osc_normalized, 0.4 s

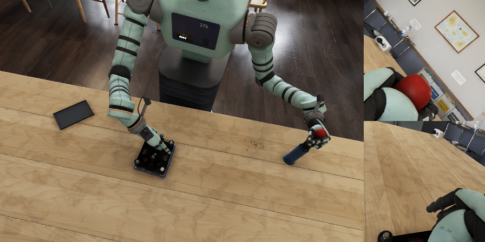R 520 22 862, -35 26 -90, 61 80 -1, 61, tips 13 -11 103, 13 89 104, 5 37 62. L 392 501 966, 78 -61 13, -62 -78 3, 0, tips 12 -38 101, 18 -40 104, 4 -37 102. Base. Camera 846 158 1554, -53 -12 -84, -32 94 7

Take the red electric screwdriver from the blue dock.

[0.000, 0.000, 0.000, 0.000, 0.000, 0.000, -0.03, -0.003, 0.088, 0.005, 0.001, -0.088, 0.007, 0.000, 0.000, 0.000, 0.000, -0.005, 0.126, 0.005, 0.000, -0.001, 1.00, 0.000, 0.000, 0.000, 0.000, 0.005, -0.006, 0.000, 0.000, 0.000, 0.000, 0.000, 0.000]
